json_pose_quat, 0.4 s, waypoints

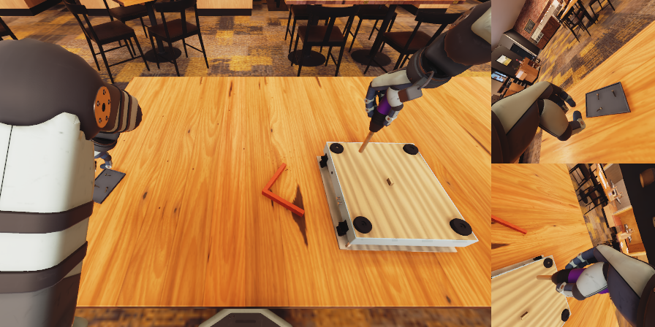R 507 -285 269, -4 -18 -98, 93 34 -10, 25, tips 13 15 105, 18 52 106, 4 53 106, -10 46 103. L 489 390 103, 1 6 -100, 26 -97 -5, 4, tips 14 -28 90, 15 -51 92, 5 -36 62, -8 -34 56. Base. Head 0 50. Camera 131 -1 557, 64 0 -77, 0 -100 0
{"right": {"position": [0.507, -0.285, 0.269], "rotation": [0.036, 0.567, 0.818, -0.087], "gripper": 0.025, "thumb": [0.013, 0.015, 0.105], "index": [0.018, 0.052, 0.106], "middle": [0.004, 0.053, 0.106], "ring": [-0.010, 0.046, 0.103]}, "left": {"position": [0.489, 0.390, 0.103], "rotation": [0.028, -0.991, -0.129, -0.009], "gripper": 0.004, "thumb": [0.014, -0.028, 0.090], "index": [0.015, -0.051, 0.092], "middle": [0.005, -0.036, 0.062], "ring": [-0.008, -0.034, 0.056]}, "base": [0.000, 0.000, 0.000], "head": [-0.001, 0.872]}

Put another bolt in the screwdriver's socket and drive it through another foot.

{"right": {"gripper": 0.010, "thumb": [0.013, 0.036, 0.099], "index": [0.017, 0.040, 0.101], "middle": [0.004, 0.045, 0.102]}, "left": {"position": [0.492, 0.418, 0.082], "rotation": [0.034, -0.938, -0.346, -0.002], "thumb": [0.014, -0.027, 0.090], "index": [0.015, -0.052, 0.092], "middle": [0.005, -0.036, 0.061]}}
